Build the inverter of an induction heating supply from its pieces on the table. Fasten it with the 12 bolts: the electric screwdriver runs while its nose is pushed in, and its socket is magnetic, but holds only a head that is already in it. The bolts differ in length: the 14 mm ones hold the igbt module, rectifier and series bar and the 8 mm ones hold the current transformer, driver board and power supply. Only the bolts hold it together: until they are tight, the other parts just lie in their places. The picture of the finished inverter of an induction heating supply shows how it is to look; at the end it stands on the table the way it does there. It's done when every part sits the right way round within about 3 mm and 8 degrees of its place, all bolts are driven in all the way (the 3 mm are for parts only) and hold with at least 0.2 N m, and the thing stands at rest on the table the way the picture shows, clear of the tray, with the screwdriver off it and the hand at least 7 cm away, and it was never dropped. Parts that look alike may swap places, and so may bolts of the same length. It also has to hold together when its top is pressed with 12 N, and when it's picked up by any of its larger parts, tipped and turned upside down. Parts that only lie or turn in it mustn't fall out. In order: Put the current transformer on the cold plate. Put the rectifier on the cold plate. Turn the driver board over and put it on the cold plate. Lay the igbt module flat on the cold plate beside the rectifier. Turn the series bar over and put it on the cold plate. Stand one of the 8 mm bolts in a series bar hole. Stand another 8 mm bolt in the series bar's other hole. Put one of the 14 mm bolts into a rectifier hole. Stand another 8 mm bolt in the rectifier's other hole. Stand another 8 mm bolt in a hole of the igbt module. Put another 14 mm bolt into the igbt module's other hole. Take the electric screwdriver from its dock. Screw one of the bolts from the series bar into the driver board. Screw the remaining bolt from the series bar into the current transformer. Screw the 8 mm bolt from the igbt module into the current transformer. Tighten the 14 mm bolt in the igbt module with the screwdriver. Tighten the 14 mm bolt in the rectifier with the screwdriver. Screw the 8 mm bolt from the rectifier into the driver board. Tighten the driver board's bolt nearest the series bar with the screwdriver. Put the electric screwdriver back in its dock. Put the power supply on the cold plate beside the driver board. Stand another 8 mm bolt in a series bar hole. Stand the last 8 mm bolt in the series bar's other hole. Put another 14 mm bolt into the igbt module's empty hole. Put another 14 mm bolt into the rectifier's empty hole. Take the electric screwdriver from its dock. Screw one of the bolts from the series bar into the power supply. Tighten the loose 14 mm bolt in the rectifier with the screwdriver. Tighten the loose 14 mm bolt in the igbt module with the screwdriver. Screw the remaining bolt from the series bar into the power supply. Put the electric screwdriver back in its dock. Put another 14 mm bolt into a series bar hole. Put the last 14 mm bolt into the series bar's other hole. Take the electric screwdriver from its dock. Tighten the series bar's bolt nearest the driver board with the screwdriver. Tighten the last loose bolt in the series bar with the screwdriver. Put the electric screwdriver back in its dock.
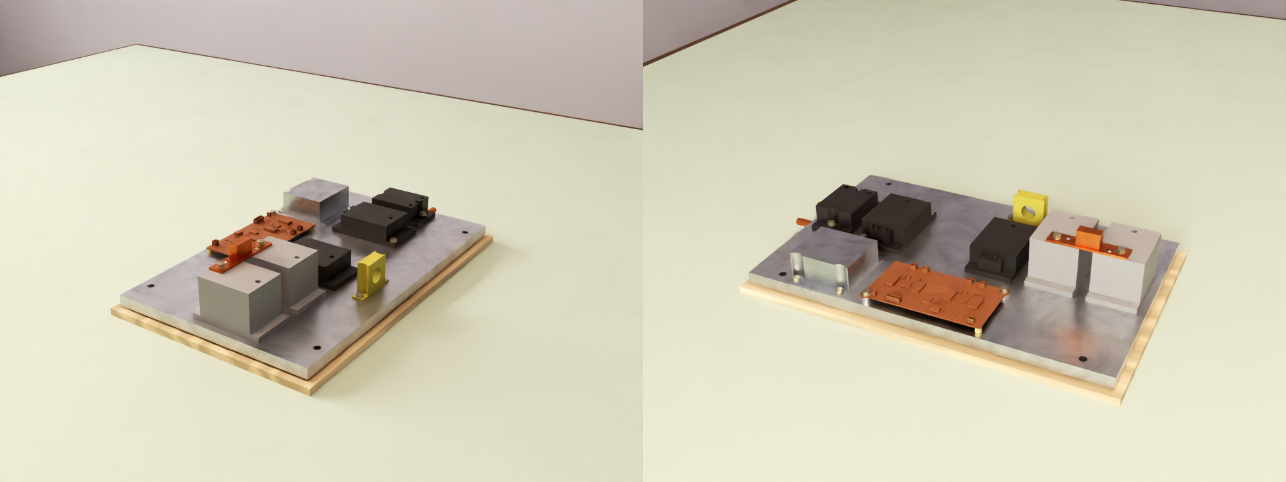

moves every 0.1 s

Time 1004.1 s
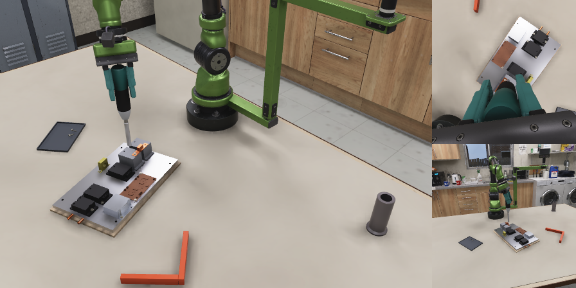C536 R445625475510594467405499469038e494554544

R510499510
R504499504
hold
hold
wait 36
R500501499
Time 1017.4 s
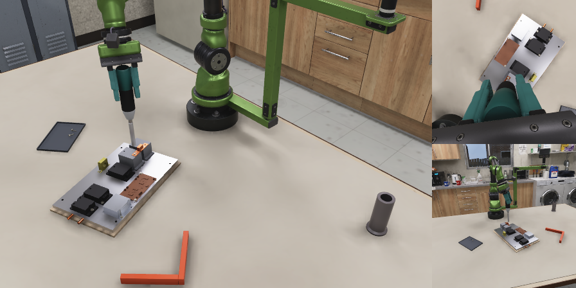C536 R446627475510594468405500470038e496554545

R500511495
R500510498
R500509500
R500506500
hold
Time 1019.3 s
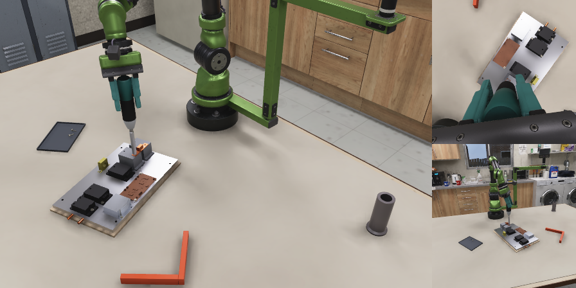C536 R446633474510594468405500470038e494554543

R500502501
R500503500
R500504500
R500504500
hold
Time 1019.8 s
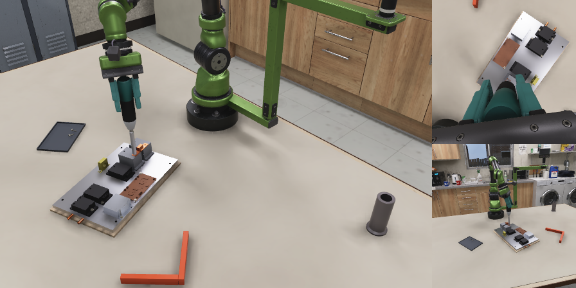C536 R446633474510594467405500470038e494554543

hold
hold
hold
R501501500
R501500500
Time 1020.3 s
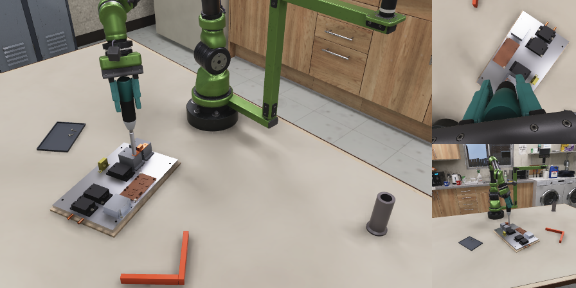C536 R446633474510594468405500470038e494554543

R501499501
hold
hold
hold
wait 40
R500497500
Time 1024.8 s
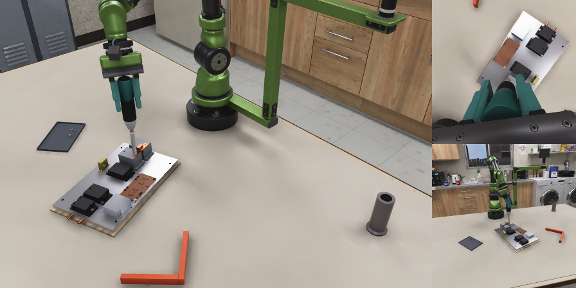C536 R446633475510594467405500470038e494554543

R500493500
R500489500
R500489500
R500491493500499500500
R501494484500498500500
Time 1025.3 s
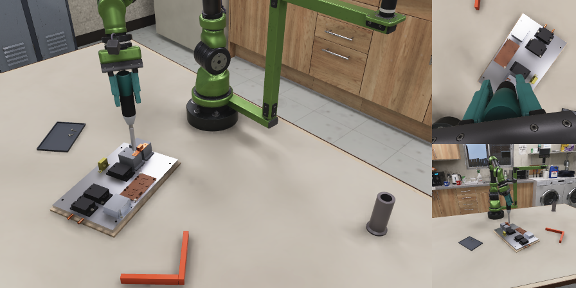C536 R446629474510594468405500469038e494554544

R503498471500497500500
R503501459500497500500
R503503452500497500500
R503503450499497500500
R503504452499497500500e470511474
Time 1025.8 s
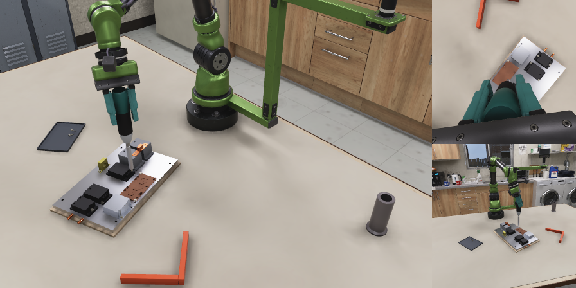C536 R448630452512594469407500464038e482556533

R503506456500497500500
R503508466500497500500
R503509477
R500506489499499501500
hold
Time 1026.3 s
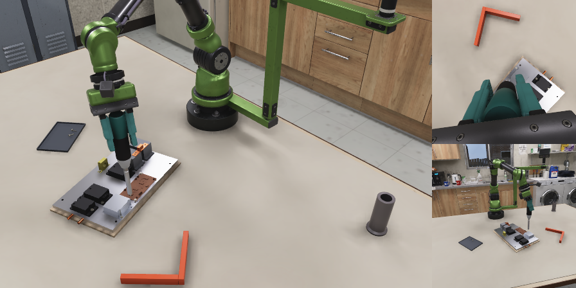C536 R449634436513594469408500460038e472562523

R500499500
hold
hold
R500499500
hold
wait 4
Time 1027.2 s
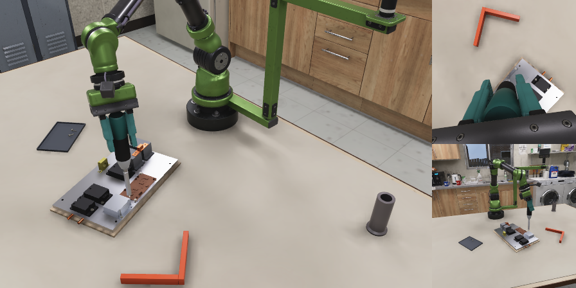C536 R449634436513594469408500460038e473562523

hold
hold
hold
hold
hold
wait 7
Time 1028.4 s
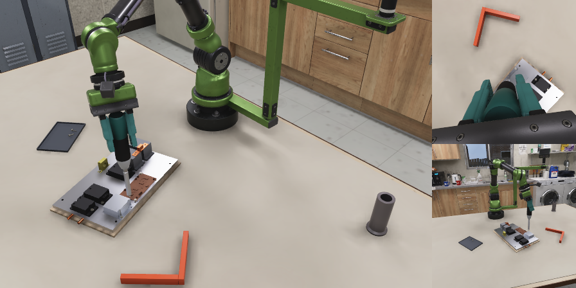C536 R449634436513594469408500460038e473562523

hold
hold
hold
hold
hold
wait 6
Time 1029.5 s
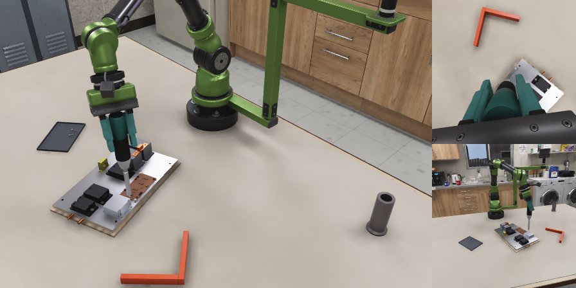C536 R449634436513594469408500460038e473562523

hold
hold
hold
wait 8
R501502497
R502506493
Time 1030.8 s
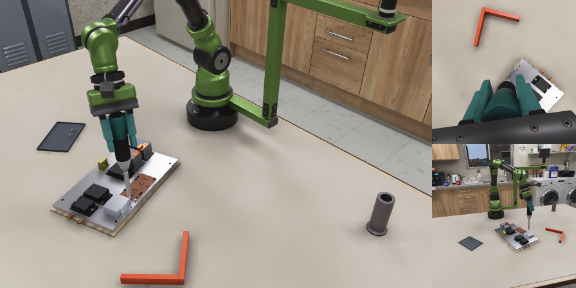C536 R449635436513594469408499460038e472562523

R501509494
R500510497
R500509499
R500507500
R500504501
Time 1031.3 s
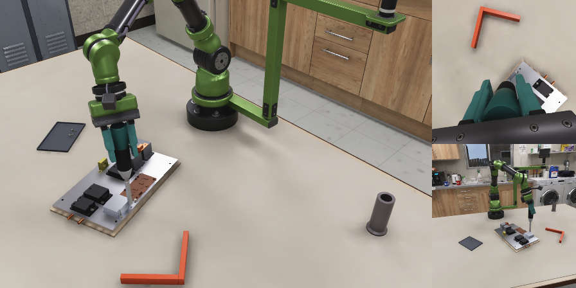C536 R449640434513594469408499460038e471563520

hold
hold
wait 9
R499499500
R499500500
hold
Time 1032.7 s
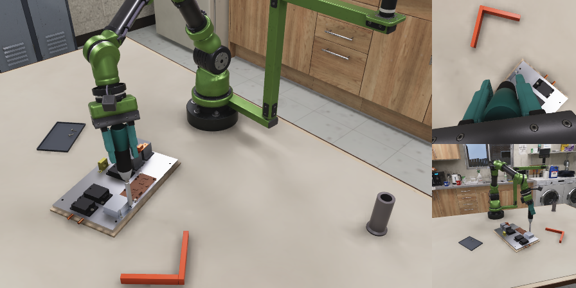C536 R449640434513594469408500460038e471563520

R499501501
R499501500
R499501500
R500501500
R500502500
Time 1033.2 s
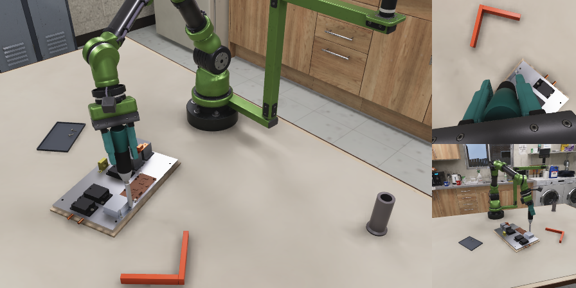C536 R449641434514594469408500460038e470563520

R500503500
R499502500
R500503501
R500504501
hold
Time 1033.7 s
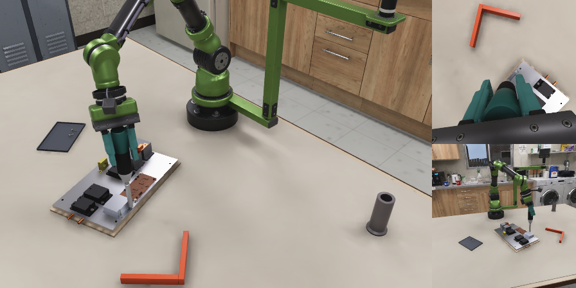C536 R449642434513594469408500460038e470563520

R500504500
hold
hold
hold
hold
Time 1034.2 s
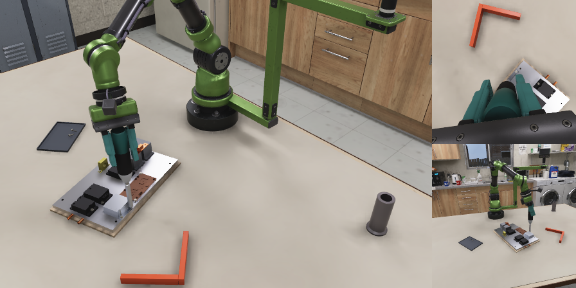C536 R449642434514594469408500460038e470564520

R500504500
hold
R500504501
hold
R500504500
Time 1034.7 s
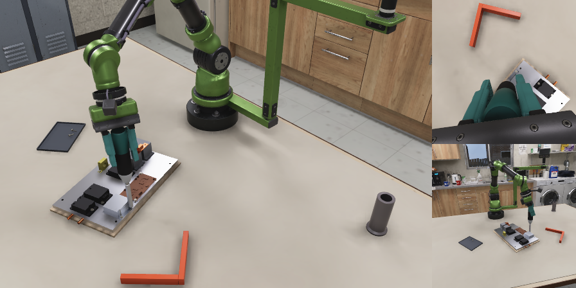C536 R449643434513594469408500460038e470564520

hold
R500504500
hold
hold
hold
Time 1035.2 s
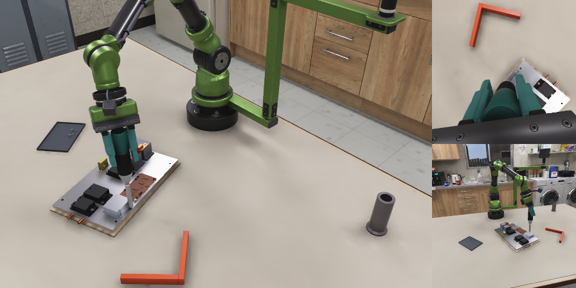C536 R449643434513594469408500460038e470564520

hold
R500504500
hold
hold
hold
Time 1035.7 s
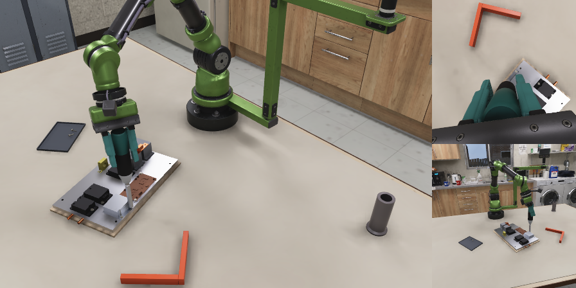C536 R449643434514594469408500460038e470564520

hold
R500504500
hold
hold
hold
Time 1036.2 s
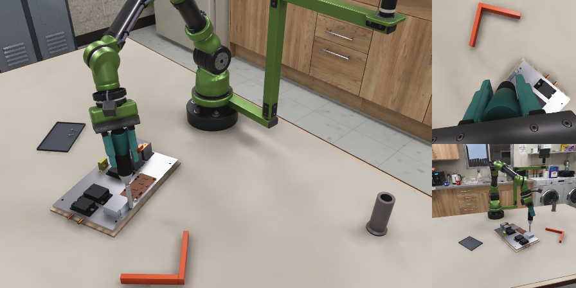C536 R449643434514594469408500460038e470564520

R500504500
hold
hold
hold
hold
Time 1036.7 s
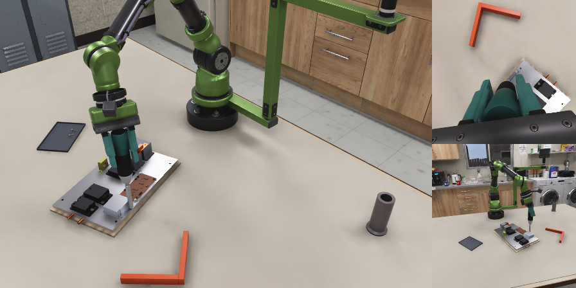C536 R449644434514594469408500460038e470564519

hold
hold
hold
hold
R500502500
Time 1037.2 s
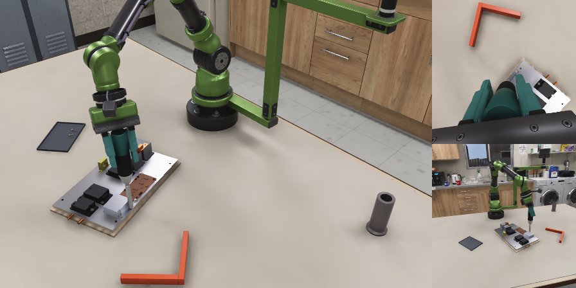C536 R449644434514594469408500460038e470564519

R500500500
R500499500
R500499500
hold
hold
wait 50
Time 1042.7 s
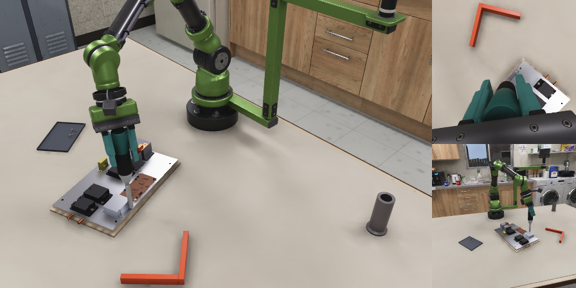C536 R449643434513594469408500460038e470564520

hold
hold
hold
hold
hold
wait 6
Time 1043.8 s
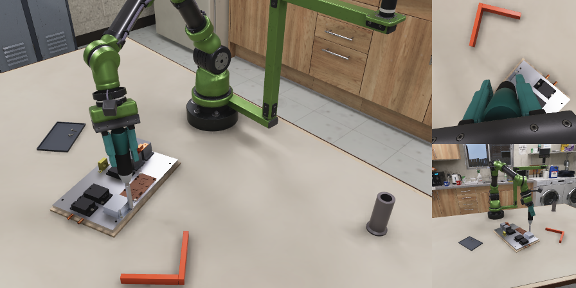C536 R449643434513594469408500460038e470564520

hold
hold
hold
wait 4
R500499500
R500495500
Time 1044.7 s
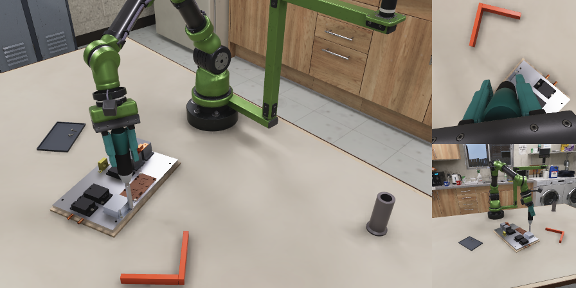C536 R449643434513594469408500460038e470564520

R500491500
R500487500
R500487500
R502483498500498499500
R506478496500496499500
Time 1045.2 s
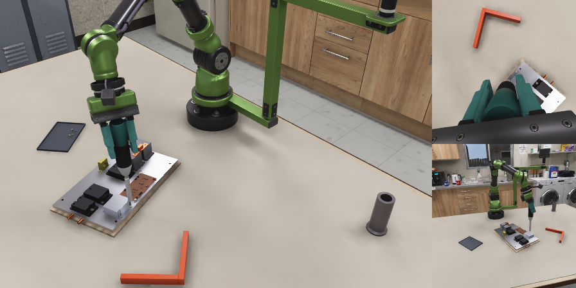C536 R450636434515594469409500458038e471563521

R516477489499490498500
R525480482498485497500
R533485478497483497500
R540487476497483497500
R545489476498484497500
